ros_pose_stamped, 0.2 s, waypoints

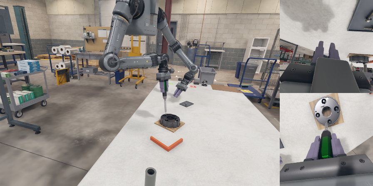R 259 -113 218, 18 -8 -98, -41 -91 0, 28. L 271 234 66, -37 -48 -79, 80 -60 0, 18. Base. Camera 525 -1079 549, -40 85 -34, 90 43 4
right_pose: {position: {x: 0.2586, y: -0.1129, z: 0.2179}, orientation: {x: 0.973, y: -0.207, z: 0.099, w: 0.021}}
right_gripper: {position: 0.0284}
left_pose: {position: {x: 0.2709, y: 0.2342, z: 0.0664}, orientation: {x: 0.848, y: 0.422, z: -0.287, w: 0.142}}
left_gripper: {position: 0.0177}
base: {forward: 0.0000, left: 0.0000, turn_left: 0.000}

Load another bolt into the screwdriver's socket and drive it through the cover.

right_pose: {position: {x: 0.2579, y: -0.1121, z: 0.2169}, orientation: {x: 0.973, y: -0.207, z: 0.100, w: 0.021}}
right_gripper: {position: 0.0003}
left_pose: {position: {x: 0.2711, y: 0.2341, z: 0.0664}, orientation: {x: 0.848, y: 0.422, z: -0.287, w: 0.142}}
base: {forward: 0.0000, left: 0.0001, turn_left: 0.000}
